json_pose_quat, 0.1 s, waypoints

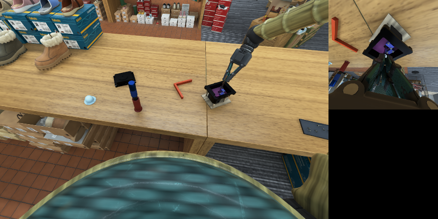R 721 -310 149, -44 40 -80, -66 -75 -1, 5. Base. Camera 123 3 653, 59 3 -81, 6 -100 0
{"arm": {"position": [0.721, -0.310, 0.149], "rotation": [0.114, -0.888, 0.335, 0.293], "gripper": 0.005}, "base": [0.000, 0.000, 0.000]}

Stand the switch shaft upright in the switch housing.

{"arm": {"position": [0.721, -0.309, 0.139], "rotation": [0.114, -0.889, 0.335, 0.292], "gripper": 0.000}}
